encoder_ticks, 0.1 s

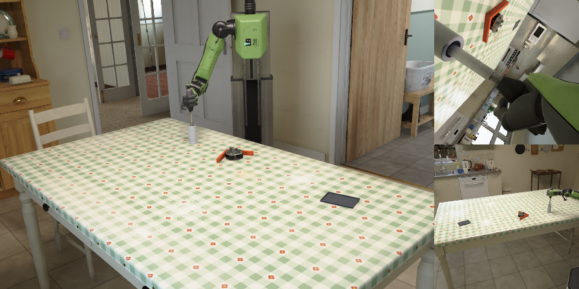R joints 5 24 99 -20 -65, 622 -355 207, 74 -67 -8, 66 75 -5, 0, tips 35 63 103, 20 37 69, 5 35 69, -9 32 64. Torso joints 728. Base. Camera 2665 -35 686, -95 -7 -32, -6 100 -5
2105,2324,3174,1816,1303,0,35,63,103,20,37,69,5,35,69,-9,32,64,728,0,0,2048

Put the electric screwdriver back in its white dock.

2100,2313,3151,1841,1295,0,35,65,102,22,46,56,5,43,59,-10,40,52,728,0,0,2048
